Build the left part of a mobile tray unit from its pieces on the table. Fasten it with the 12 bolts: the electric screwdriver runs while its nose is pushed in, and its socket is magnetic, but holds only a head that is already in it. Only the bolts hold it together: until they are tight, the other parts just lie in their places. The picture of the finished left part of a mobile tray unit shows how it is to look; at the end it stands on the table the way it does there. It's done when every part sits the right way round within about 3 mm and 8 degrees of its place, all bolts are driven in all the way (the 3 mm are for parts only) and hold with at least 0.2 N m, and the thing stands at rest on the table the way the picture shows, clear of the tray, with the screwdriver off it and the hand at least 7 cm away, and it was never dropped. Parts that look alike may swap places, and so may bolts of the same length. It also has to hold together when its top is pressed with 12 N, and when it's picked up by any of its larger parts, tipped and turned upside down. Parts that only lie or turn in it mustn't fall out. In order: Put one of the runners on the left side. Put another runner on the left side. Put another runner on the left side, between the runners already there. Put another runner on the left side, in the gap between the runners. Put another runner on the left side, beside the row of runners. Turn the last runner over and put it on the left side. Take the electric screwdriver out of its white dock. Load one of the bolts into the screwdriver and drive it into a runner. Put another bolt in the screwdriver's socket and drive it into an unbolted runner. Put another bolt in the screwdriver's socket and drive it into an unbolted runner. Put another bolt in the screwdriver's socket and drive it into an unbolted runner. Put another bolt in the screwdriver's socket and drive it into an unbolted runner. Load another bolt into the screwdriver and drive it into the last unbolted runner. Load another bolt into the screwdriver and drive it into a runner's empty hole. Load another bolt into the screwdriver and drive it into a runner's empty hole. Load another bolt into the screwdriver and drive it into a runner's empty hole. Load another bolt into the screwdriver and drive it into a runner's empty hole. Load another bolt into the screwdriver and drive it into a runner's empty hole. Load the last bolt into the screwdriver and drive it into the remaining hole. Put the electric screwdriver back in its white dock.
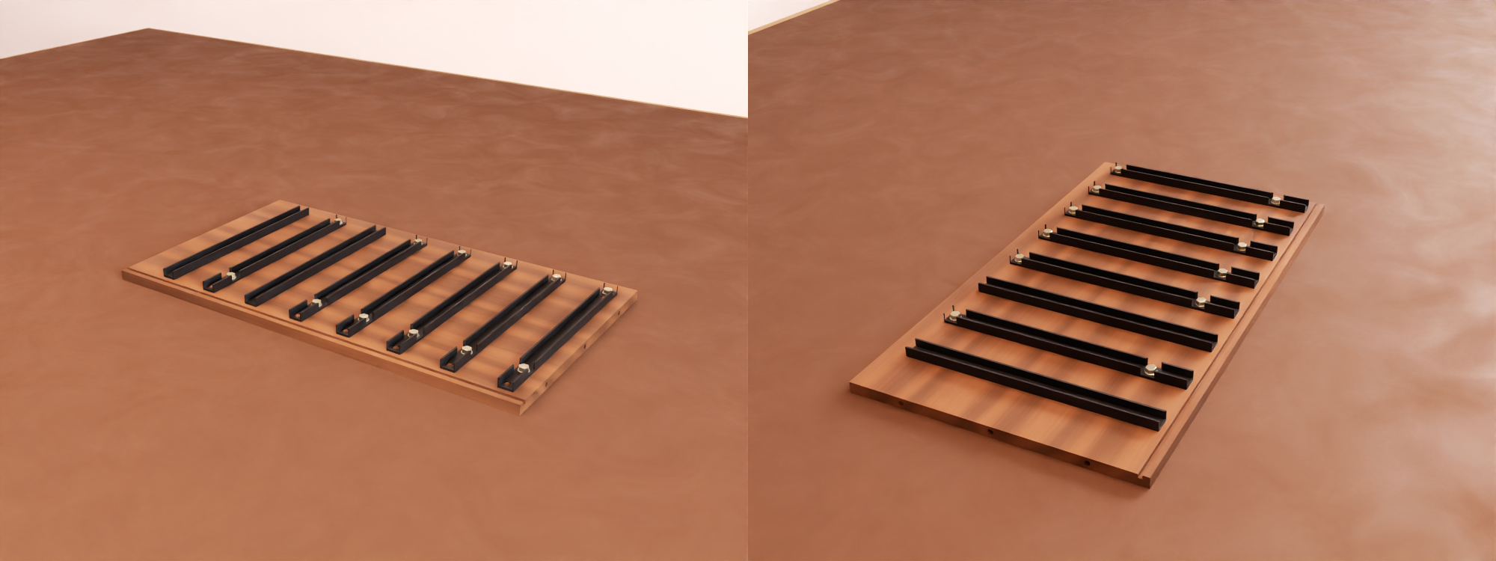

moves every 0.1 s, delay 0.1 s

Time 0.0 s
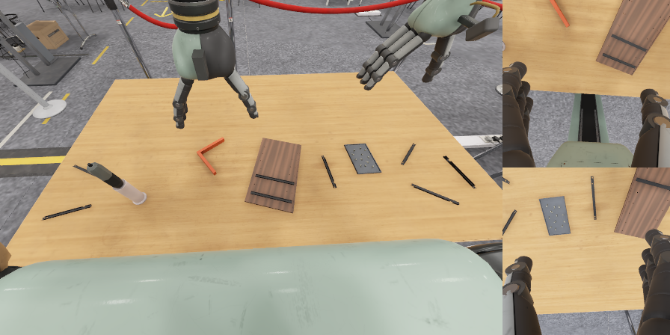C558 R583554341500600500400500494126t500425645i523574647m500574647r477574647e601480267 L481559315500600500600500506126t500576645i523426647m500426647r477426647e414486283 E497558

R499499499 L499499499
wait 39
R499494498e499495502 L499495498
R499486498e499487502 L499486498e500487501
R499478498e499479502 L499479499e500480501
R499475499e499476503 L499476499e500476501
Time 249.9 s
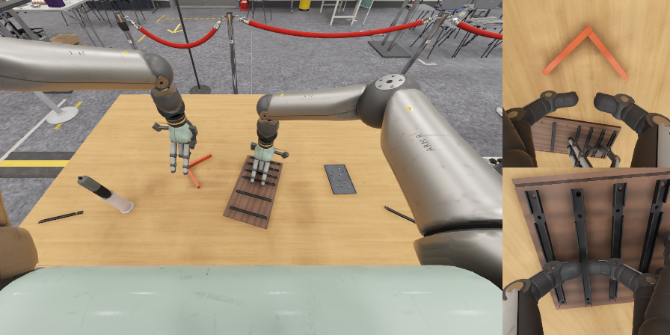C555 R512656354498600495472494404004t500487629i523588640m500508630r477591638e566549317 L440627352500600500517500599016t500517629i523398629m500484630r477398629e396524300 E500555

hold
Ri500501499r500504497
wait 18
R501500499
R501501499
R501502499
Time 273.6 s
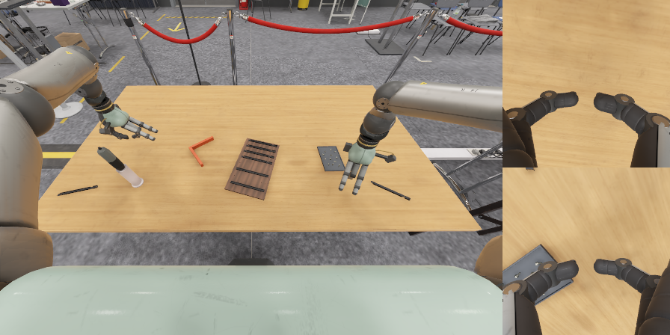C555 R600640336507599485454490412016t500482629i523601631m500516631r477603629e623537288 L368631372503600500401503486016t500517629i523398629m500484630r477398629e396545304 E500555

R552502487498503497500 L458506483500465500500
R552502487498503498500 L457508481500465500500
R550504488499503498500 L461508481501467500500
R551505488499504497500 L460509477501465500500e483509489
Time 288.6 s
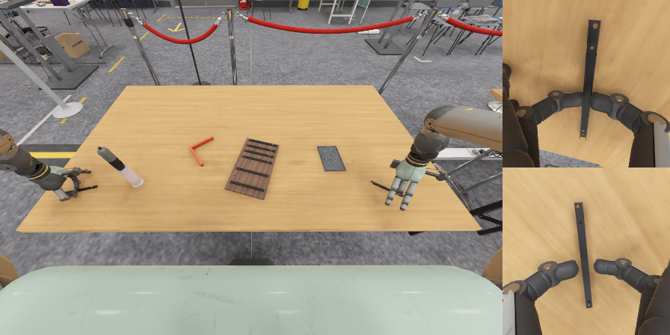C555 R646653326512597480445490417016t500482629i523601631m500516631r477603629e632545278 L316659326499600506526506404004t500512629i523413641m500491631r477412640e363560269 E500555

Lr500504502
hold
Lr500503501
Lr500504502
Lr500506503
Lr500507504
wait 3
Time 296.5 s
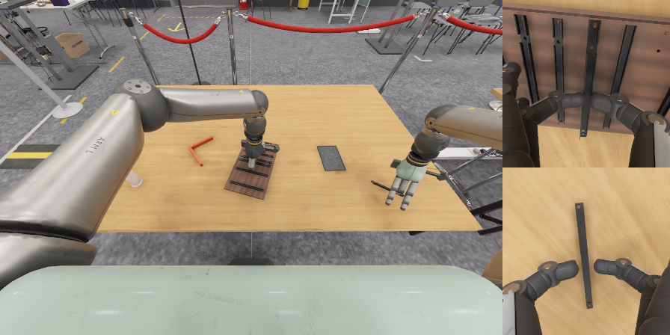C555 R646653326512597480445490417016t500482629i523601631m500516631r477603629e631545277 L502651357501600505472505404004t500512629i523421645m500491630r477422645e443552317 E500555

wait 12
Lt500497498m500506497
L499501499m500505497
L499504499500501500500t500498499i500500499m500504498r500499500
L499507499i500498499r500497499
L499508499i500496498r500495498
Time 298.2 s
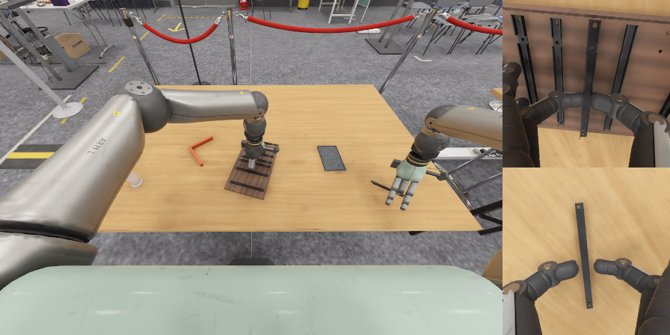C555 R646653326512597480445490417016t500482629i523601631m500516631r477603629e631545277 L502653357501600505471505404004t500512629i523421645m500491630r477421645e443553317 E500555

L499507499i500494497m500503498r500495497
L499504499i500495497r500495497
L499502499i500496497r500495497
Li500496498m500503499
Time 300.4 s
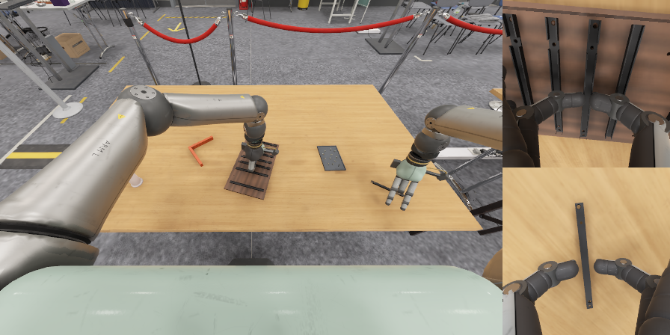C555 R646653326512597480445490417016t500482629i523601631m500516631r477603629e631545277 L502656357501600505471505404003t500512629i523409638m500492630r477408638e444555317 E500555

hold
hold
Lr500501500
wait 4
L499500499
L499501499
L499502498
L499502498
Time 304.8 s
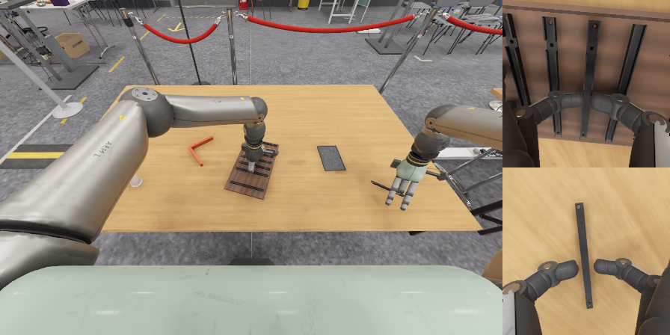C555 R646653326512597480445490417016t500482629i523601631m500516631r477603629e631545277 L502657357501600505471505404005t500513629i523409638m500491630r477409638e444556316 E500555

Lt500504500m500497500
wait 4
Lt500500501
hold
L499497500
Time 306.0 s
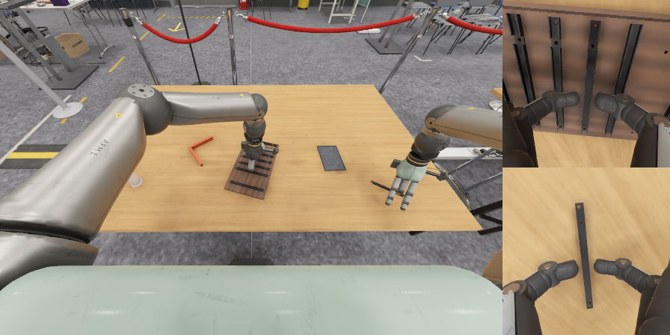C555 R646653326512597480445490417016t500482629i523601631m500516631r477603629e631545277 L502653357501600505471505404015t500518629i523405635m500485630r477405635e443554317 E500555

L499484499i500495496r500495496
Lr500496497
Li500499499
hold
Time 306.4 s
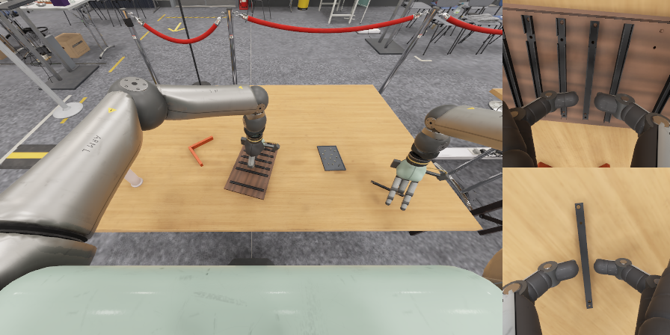C555 R646653326512597480445490417016t500482629i523601631m500516631r477603629e631545277 L502648357501600505471505404016t500518629i523398630m500484631r477399630e442551317 E500555

hold
Li500498498
Li500498498
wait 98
R499499499
hold
R498501499
R498503499
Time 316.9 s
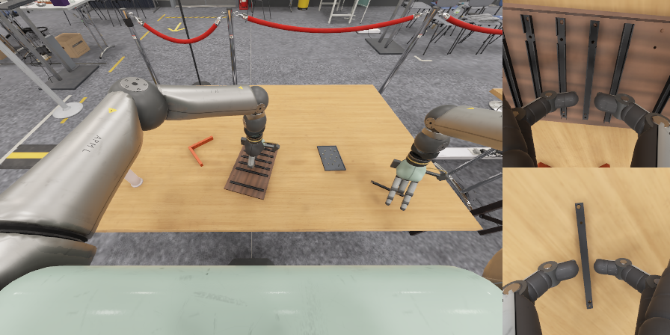C555 R646653326512597480445490417016t500482629i523601631m500516631r477603629e631545277 L502649357501600505471505404016t500518629i523399631m500484631r477398629e442551317 E500555

R499504499
R499504499
R498504499
R499504498
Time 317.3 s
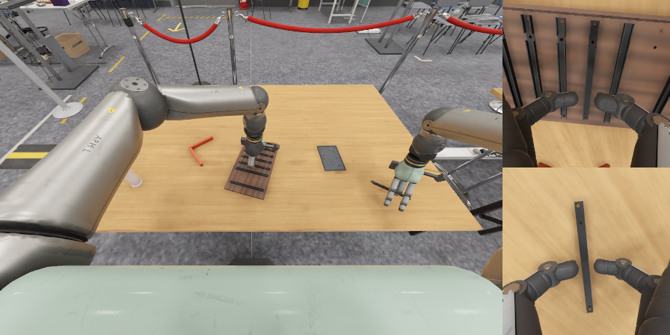C555 R645655326512597480445490417016t500482629i523601631m500516631r477603629e631546278 L502649357501600505471505404016t500518629i523399631m500484631r477398629e442551317 E500555

R499504498
R499504498
R499504499e498507503
R499504499
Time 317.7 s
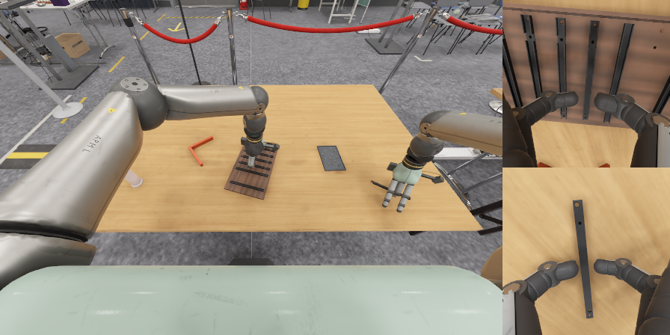C555 R645657326512597480445490417016t500482629i523601631m500516631r477603629e630547278 L502649357501600505471505404016t500518629i523399631m500484631r477398629e442551317 E500555

R499503499
R499502500 L499498499
R499498499
Rt500499501
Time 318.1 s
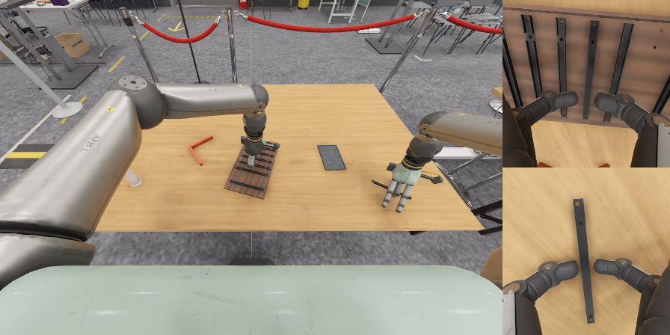C555 R645658326512597480445490417015t500483628i523601631m500516631r477603629e630547278 L502647357501600505471505404016t500518629i523399631m500484631r477398629e442550317 E500555

hold
hold
hold
hold
hold
hold
hold
hold
R499499499
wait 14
Rt500502500i500502498m500497500
Rt500505500m500495500
Rm500495500
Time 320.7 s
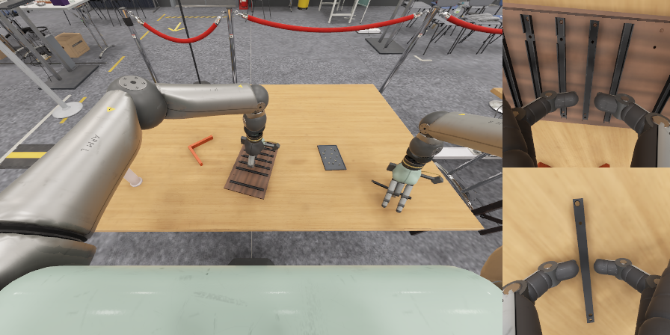C555 R645658326512597480445490417015t500483629i523601631m500515631r477603629e630547278 L502648357501600505471505404016t500518629i523399631m500484631r477398629e442550317 E500555

Rt500504500m500495500
R499498499t500504500m500495500
Rm500495500
Rt500500499m500498498
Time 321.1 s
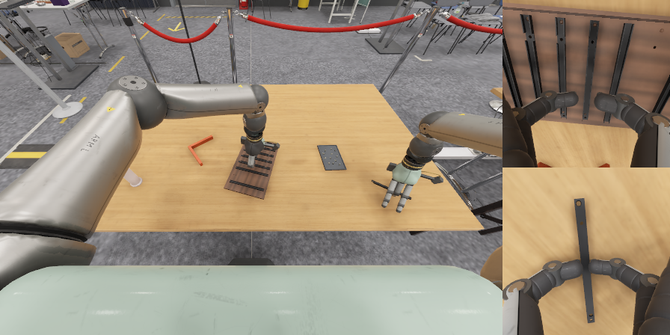C555 R645658326512597480445490417005t500487629i523600631m500510631r477603629e630547278 L502648357501600505471505404016t500518629i523399631m500484631r477398629e442550317 E500555

Rt500501497i500500499m500495496r500496503
Ri500498502r500494505
Rt500504498i500496503m500494497r500494505
Ri500496503r500494505
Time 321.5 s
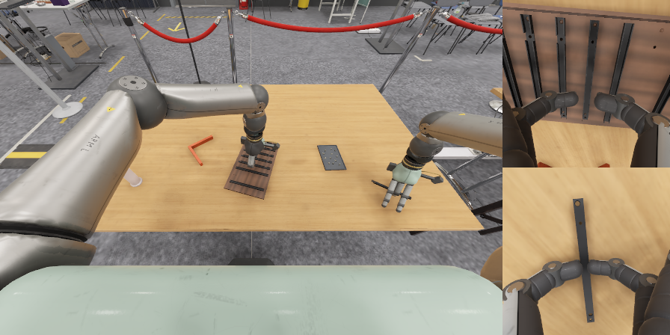C555 R645658326512597480445490417004t500487628i523598633m500509630r477599632e630547278 L502648357501600505471505404016t500518629i523399631m500484631r477398629e442550317 E500555

Rt500505498i500495504m500493497r500494505
Ri500493505r500493505
Rr500493504
Rr500493504
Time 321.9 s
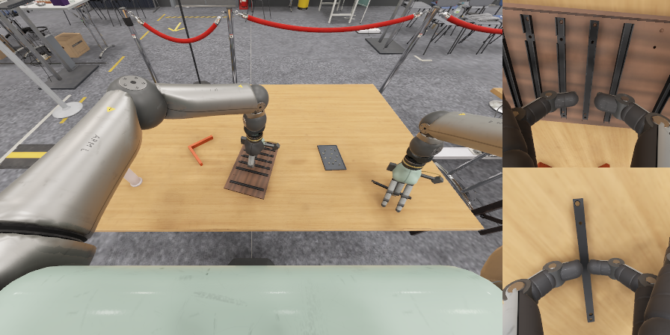C555 R645658326512597480445490417004t500487629i523592638m500509630r477592637e630547278 L502648357501600505471505404016t500518629i523399631m500484631r477398629e442550317 E500555

Ri500497502r500493504
Ri500497502r500493504
Rr500493504
Ri500499500r500493504
hold
Ri500499500r500493504
Ri500496502
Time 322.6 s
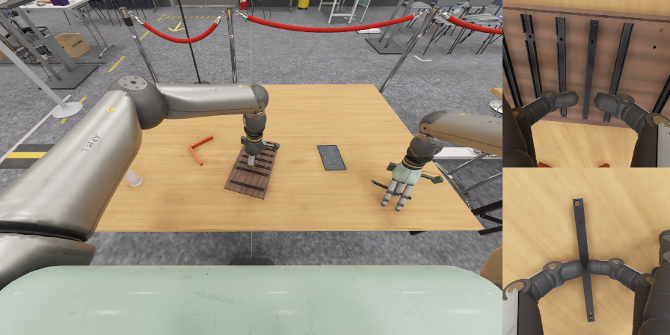C555 R645658326511597480445489417004t500487629i523586642m500509631r477587640e630547278 L502648357501600505471505404016t500518629i523399631m500484631r477398629e442550317 E500555

Ri500495502
Ri500495502
Ri500496502
Ri500497501
hold
hold
hold
hold
hold
Rm500493496
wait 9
L500498499500500499500
R500497499 L501496499499500496500
R500493499 L503493499499499493500
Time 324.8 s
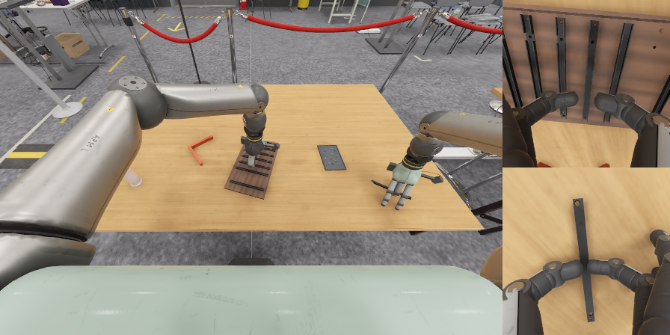C555 R645658326511597480445489417004t500487629i523578645m500509631r477587641e630547278 L502647357502600505471505404016t500518629i523399631m500484631r477398629e442550317 E500555

R499487499 L505490499498498489500
R496481500501500500500r500496502 L508487499497498486500
R494478500501500502500r500497501 L510484500497498483500
R490478502502499505500 L511483500497498481500
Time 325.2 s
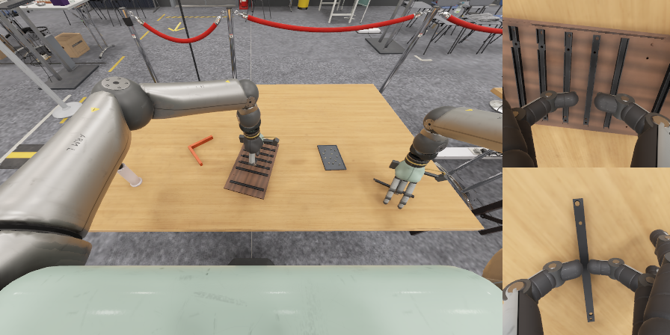C555 R645653326511597480445490417004t500487629i523578645m500509631r477581644e631545276 L505644357516599502474506404016t500518629i523399631m500484631r477398629e434551316 E500555

R485480504503498507500r500498501 L509483500496498481500
R480483505503498509500 L509484499496498481500
R476486506503498511500 L510485499496498481500
R474488505504497512500 L510486499496498481500
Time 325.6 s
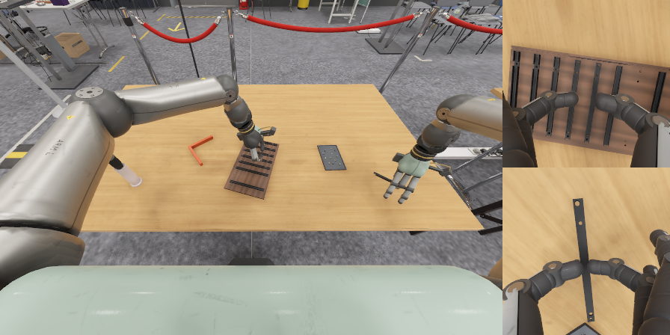C555 R639645328502599484448488415004t500487629i523578645m500509631r477578645e634543272 L510636357543590498479508403016t500518629i523399631m500484631r477398629e421556315 E500555

R474488506505497513500 L511486499496498481500e482515493
R474488507505497513500 L512486498497498481500
R473488508504497513500 L512487499497498481500
R473489508504498513500 L511488499496498481500
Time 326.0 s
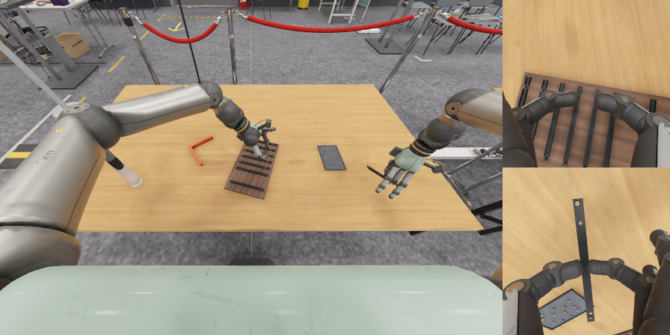C555 R628640331484598490455484412004t500487629i523578645m500509631r477578645e635543269 L516631357566575495484508402016t500518629i523399631m500484631r477398629e412563311 E500555

R474489509504498513500 L510488499496498481500
R474489507505497513500 L510489499496498481500
R475489506505497512500 L511489500497498481500
R475490506504497512500 L511490500497497481500
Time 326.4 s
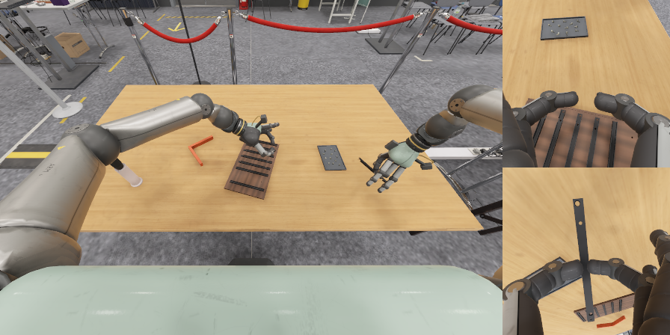C555 R616636335466594495461482410004t500487629i523578645m500509631r477578645e636543268 L522625357584554494489506401016t500518629i523399631m500484631r477398629e408573307 E500555

R475490507504497512500 L511491499496498481500
R474490508505497513500 L512492499496498482500
R474492507505497513500 L513493499497498483500
R475493507505498513500 L515494499497498485500
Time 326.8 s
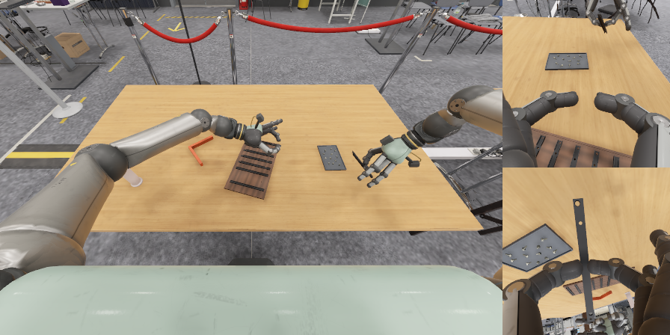C555 R605632339450586499469481407004t500487629i523578645m500509631r477578645e637545267 L527621358596529494493503400016t500518629i523399631m500484631r477398629e408584303 E500555

R475493507504498513500 L519495498498499489500
R474493507505497513500 L521498498499499493500e517510501
R475494508505497512500e498504505 L521500498499499496500
R475495508504497512500 L516501498
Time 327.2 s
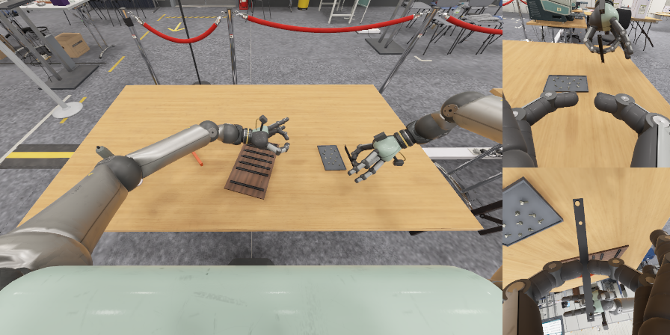C555 R593629342434575502477482404004t500487629i523578645m500509631r477578645e637547268 L536619358599512496495501400016t500518629i523399631m500484631r477398629e414592302 E500555

R473494508505497513500 L512500498
R473496507505498513500 L505500499
R473497506504498512500
R473497507505498512500 L499499499
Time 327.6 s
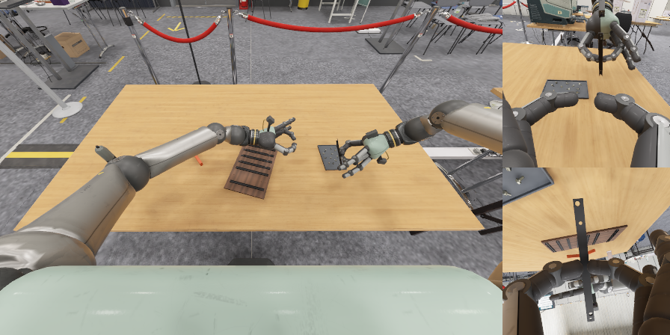C555 R582626346421561503484484403004t500487629i523578645m500509631r477578645e636550269 L541619357599511496496500400016t500518629i523399631m500484631r477398629e418593302 E500555

R473496508505498513500
R475497507505497513500
R475497507505497513500
R474497507505498512500
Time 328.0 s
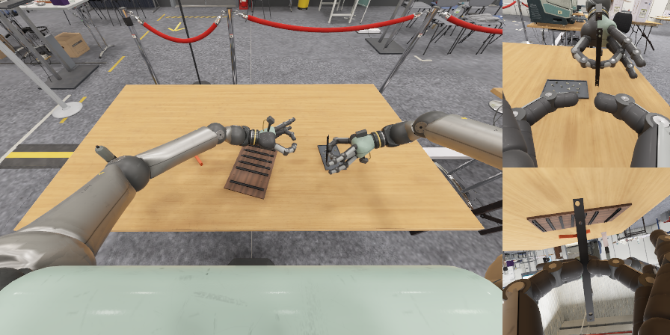C555 R570625350411545503491488401004t500487629i523578645m500509631r477578645e634556272 L541619358599511496496500400016t500518629i523399631m500484631r477398629e418593302 E500555

R474497507504498512500
R474498507504498512500
R473499507505497513500t500504498
R474499506505498512500
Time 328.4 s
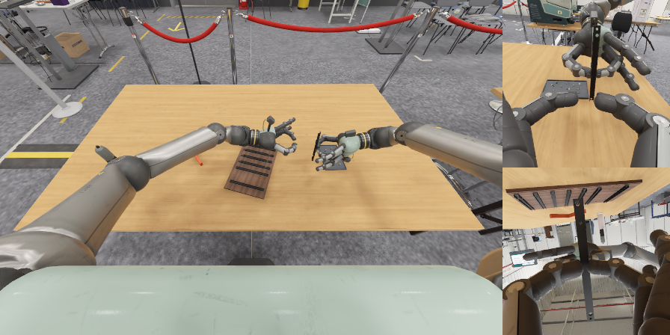C555 R559624353404528502496493400004t500487629i523578645m500509631r477578645e631563276 L541619357599511496496500400016t500518629i523399631m500484631r477398629e418593302 E500555

R478498505504498510500
R484498504503499508500
R488499502502499506500
R494500500
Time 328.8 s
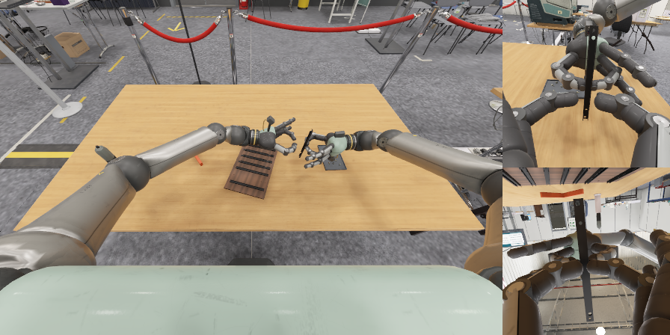C555 R550623356401513499501499400004t500487629i523578645m500508631r477578645e626572279 L541619357599511496496500400016t500518629i523399631m500484631r477398629e418593302 E500555

R497499499
hold
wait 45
L500499498
L502499498501499499500
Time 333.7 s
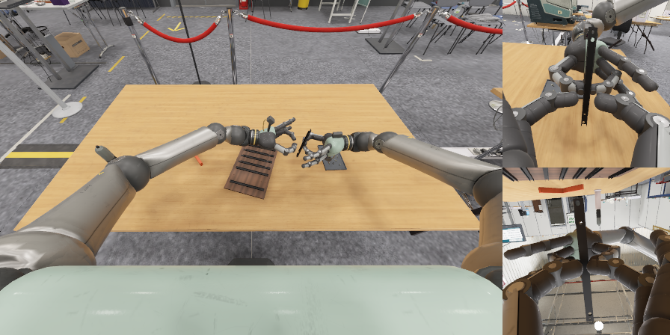C555 R549624356401511499501499400004t500487629i523578645m500508631r477578645e626573280 L541619357599511496496500400016t500518629i523399631m500484631r477398629e418593302 E500555

L506499498501498499500
L509500497500498499500
L510500497500498499500
Rt500505497 L508500498
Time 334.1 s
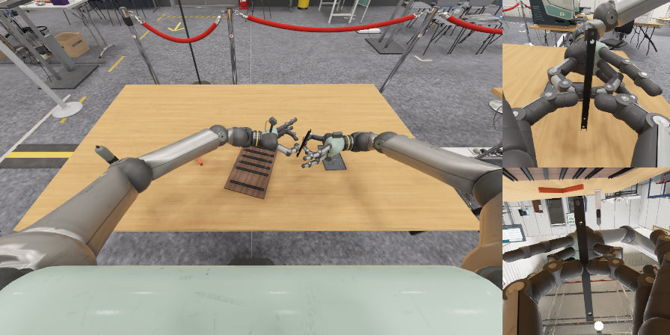C555 R549624356401511499501499400004t500487629i523578645m500508631r477578645e626573280 L544619357600509498498501400016t500518629i523399631m500484631r477398629e419594302 E500555

L506500498500499500500
hold
hold
hold
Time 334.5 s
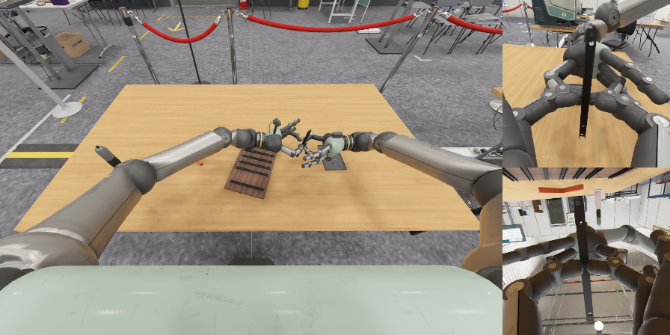C555 R549624356401511499501499400004t500487629i523578645m500508631r477578645e625573280 L547619357600509500500501400016t500518629i523399631m500484631r477398629e421595301 E500555

hold
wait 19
L500499500500501500500
L502499500500502499500
L503499499
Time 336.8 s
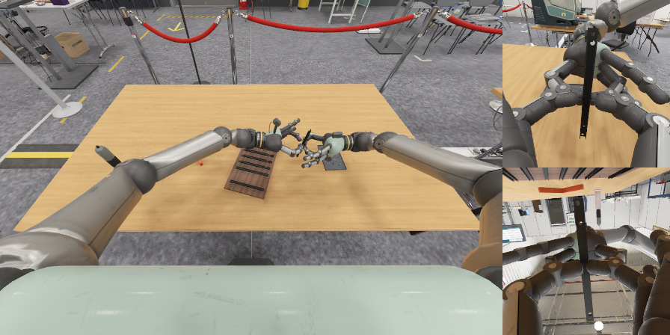C555 R549624356401511499501499400004t500487629i523578645m500508631r477578645e626573280 L547619357600509499499500400016t500518629i523399631m500484631r477398629e422595302 E500555

L503499499500501500500
L501499499
L500499499
Lt500498500i500498498m500501500
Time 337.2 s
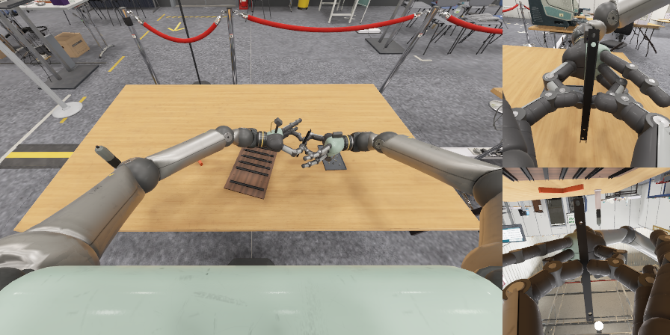C555 R548624356401511499501499400004t500487629i523578645m500508631r477578645e625573280 L549620357600509498497500400016t500518629i523399631m500484631r477398629e423595302 E500555

Lt500495500m500505500
hold
Lt500496500m500505500
Lt500496500m500505500
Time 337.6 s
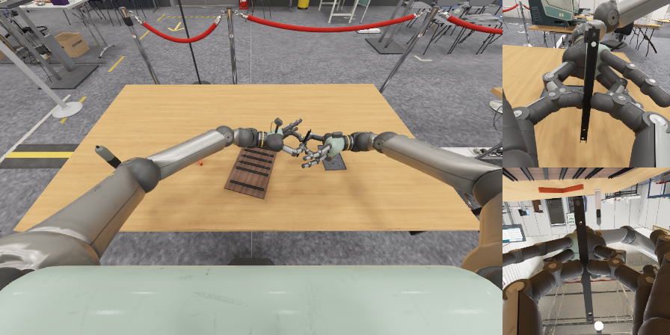C555 R548624356401511499501499400004t500487629i523578645m500508631r477578645e625573280 L549620357600509498498500400009t500514629i523400632m500488631r477398629e424595302 E500555

Lt500501500m500505500
Lm500505500
Lt500499499m500502499
Lt500496498i500500499m500504497r500504503
